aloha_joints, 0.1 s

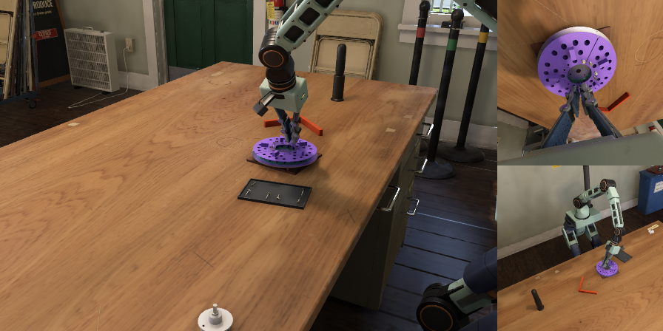R joints -21 49 -28 93 -12 41 105, 577 -123 63, 3 -48 -88, 100 -5 6, 6. Torso joints 306. Base. Camera 156 946 509, 41 -81 -42, -89 -46 1
[-0.359, 0.862, -0.484, 1.617, -0.217, 0.721, 1.832, 0.04, 0.306, 0.000, 0.000, 0.000]

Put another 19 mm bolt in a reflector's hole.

[-0.357, 0.867, -0.482, 1.612, -0.216, 0.721, 1.831, 0.04, 0.306, 0.000, 0.000, 0.000]
